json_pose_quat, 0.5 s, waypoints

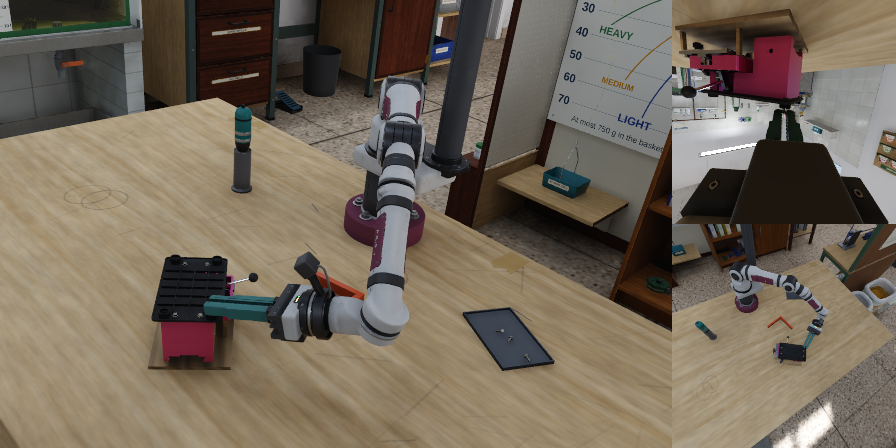R 530 146 118, 49 -85 -21, 87 50 0, 6. Camera 973 785 699, -63 -60 -49, -72 68 9
{"arm": {"position": [0.530, 0.146, 0.118], "rotation": [0.546, 0.388, 0.672, -0.314], "gripper": 0.006}}

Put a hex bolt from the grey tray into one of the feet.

{"arm": {"rotation": [0.546, 0.389, 0.673, -0.314], "gripper": 0.021}}
